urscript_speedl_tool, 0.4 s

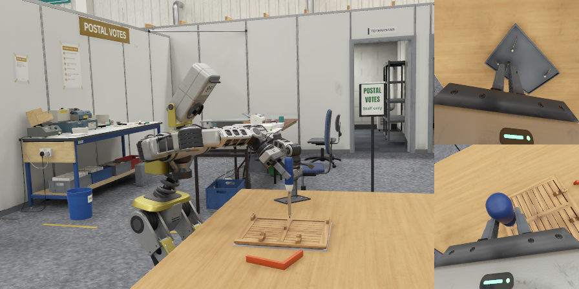R 264 330 1728, 63 70 -33, -46 0 -89, 33. L 354 501 2163, 0 100 1, -53 1 -85, 10. Base. Camera 529, 0 12 99, 100 4 0

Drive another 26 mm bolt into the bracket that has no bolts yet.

speedl(in_tool([-0.009, 0.002, 0.008, 0.00, 0.00, 0.00]), a=5) # right
rq_move(200) # right
speedl(in_tool([-0.003, 0.003, 0.024, -0.01, -0.01, 0.04]), a=5) # left
rq_move(208) # left
set_base([0.000, 0.000, 0.000])
